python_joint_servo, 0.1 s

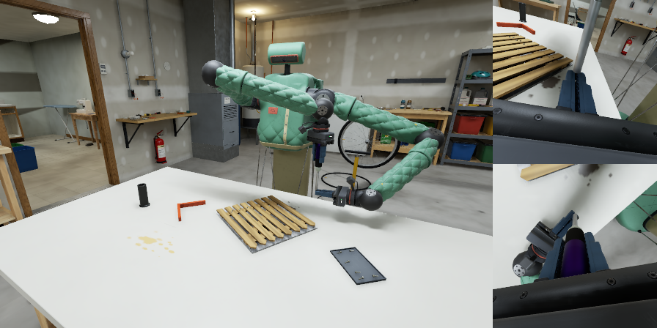R joints 105 -6 -104 100 -77 72 -43, 528 335 244, -1 1 -100, -56 -83 -1, 29. L joints 2 74 -32 111 -20 60 -111, 526 347 90, -2 -100 -6, -100 2 0, 3. Torso joints 675. Base. Camera 1536 539 539, -83 -46 -31, -48 88 0
right.servo_j([1.839, -0.102, -1.807, 1.751, -1.351, 1.253, -0.753])
right.gripper.move(0.029)
left.servo_j([0.040, 1.294, -0.556, 1.937, -0.350, 1.055, -1.944])
left.gripper.move(0.003)
torso.move(0.675)
base.move(0.000, 0.000, 0.000)

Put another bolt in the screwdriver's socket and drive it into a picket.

right.servo_j([1.838, -0.103, -1.810, 1.751, -1.352, 1.253, -0.750])
right.gripper.move(0.019)
left.servo_j([0.036, 1.294, -0.553, 1.938, -0.343, 1.056, -1.948])
left.gripper.move(0.004)
